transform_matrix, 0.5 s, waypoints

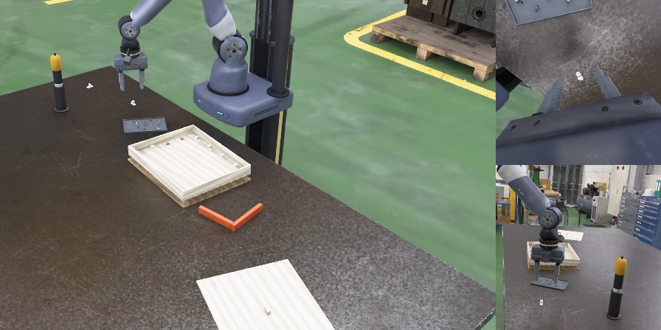R 388 -164 88, 0 0 -100, 92 -40 0, 60. Base. Camera 1515 1573 1062, -60 -59 -54, -73 68 5
matrix: 0.402 0.916 0.000 0.388 0.916 -0.402 0.002 -0.164 0.002 -0.001 -1.000 0.088; gripper: 0.060
base: 0.000 0.000 0.000

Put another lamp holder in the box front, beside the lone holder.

matrix: 0.402 0.916 -0.001 0.388 0.916 -0.402 0.001 -0.163 0.001 -0.001 -1.000 0.088
base: 0.000 -0.020 0.000
